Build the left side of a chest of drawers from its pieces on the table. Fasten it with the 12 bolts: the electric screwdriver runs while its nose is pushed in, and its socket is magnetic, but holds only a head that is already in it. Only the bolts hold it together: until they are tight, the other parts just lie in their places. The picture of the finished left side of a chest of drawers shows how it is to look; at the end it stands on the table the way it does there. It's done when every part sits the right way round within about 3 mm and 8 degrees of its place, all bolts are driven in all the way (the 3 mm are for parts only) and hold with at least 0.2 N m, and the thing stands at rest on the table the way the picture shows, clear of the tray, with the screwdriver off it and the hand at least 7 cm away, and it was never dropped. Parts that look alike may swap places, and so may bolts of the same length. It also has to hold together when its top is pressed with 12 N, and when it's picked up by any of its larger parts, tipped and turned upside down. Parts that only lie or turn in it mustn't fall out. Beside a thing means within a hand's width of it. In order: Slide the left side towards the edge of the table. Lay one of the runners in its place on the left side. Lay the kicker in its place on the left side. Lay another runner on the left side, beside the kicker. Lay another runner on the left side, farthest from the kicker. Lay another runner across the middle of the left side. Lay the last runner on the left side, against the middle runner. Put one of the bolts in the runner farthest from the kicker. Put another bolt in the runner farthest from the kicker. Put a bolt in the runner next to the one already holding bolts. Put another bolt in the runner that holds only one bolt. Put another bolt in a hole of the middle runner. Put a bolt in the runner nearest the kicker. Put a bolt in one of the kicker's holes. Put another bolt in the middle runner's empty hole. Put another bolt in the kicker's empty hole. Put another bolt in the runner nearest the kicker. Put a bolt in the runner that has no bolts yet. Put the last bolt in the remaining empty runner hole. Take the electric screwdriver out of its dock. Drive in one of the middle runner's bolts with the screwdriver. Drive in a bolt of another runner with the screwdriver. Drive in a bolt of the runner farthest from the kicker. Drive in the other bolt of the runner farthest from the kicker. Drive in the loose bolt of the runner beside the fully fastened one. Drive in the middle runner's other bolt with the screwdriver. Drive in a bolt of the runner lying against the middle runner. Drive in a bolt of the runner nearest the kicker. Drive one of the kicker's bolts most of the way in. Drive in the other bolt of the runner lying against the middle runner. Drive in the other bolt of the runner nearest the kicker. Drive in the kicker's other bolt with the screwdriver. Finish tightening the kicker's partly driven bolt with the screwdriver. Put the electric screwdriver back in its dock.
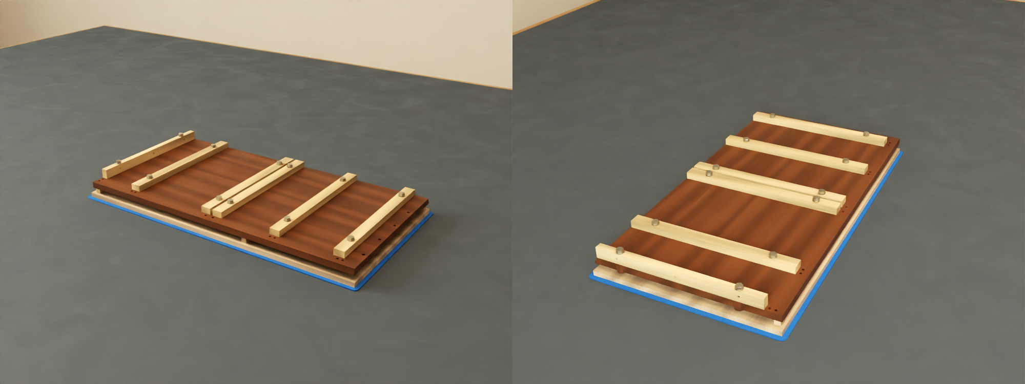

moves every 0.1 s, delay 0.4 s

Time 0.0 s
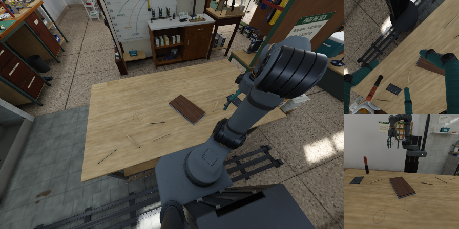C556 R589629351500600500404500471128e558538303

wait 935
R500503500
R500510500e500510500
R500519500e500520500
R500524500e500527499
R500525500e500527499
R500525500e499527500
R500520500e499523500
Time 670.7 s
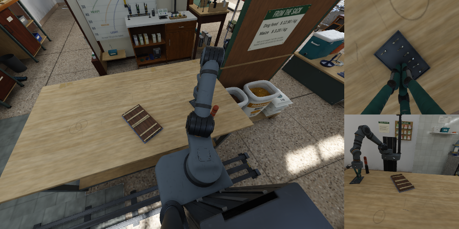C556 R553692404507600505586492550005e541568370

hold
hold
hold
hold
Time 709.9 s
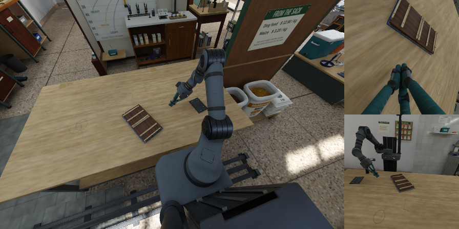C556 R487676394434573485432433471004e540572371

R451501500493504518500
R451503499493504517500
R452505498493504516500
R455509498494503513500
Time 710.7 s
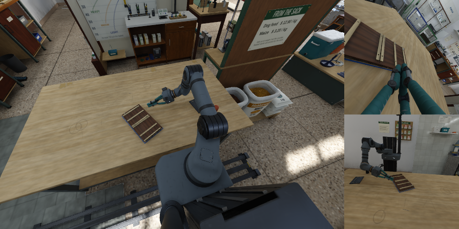C556 R446677393407532482469405493004e523599380

hold
hold
hold
hold
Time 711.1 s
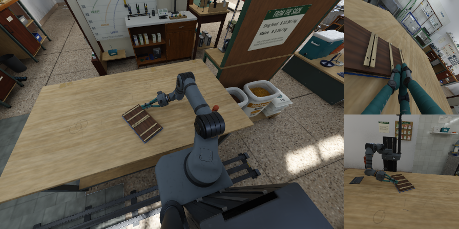C556 R440682393406529483472404495004e517608381

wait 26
R499500499
R498500497
R496500495
R495500493
R494501491
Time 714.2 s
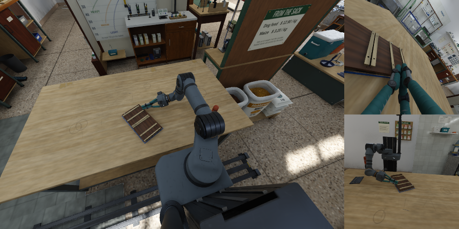C556 R440683393406529483471404495004e517608381

R493502491
R494503492
R496504494
R497504497
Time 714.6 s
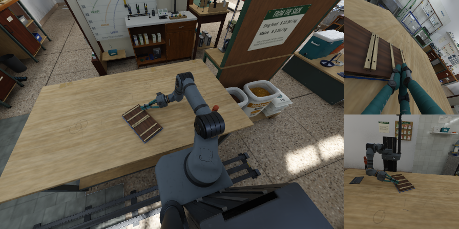C556 R438683390406529483471404495004e515607380

hold
hold
R501500500
hold
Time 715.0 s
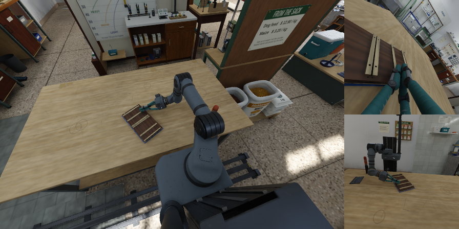C556 R436684387406529483471404495004e513608380

hold
hold
hold
hold
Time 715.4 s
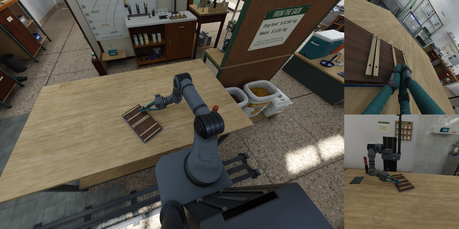C556 R436685387406529483471404495004e513608380

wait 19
R500502500
R500505500
R500506500
R500504500
hold
hold
hold
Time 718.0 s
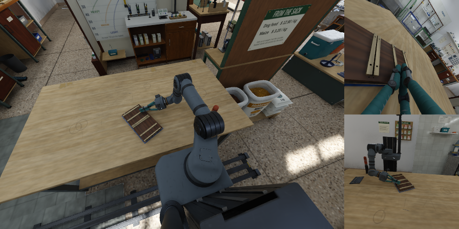C556 R436686387406529483471404495004e513610380

hold
hold
hold
hold
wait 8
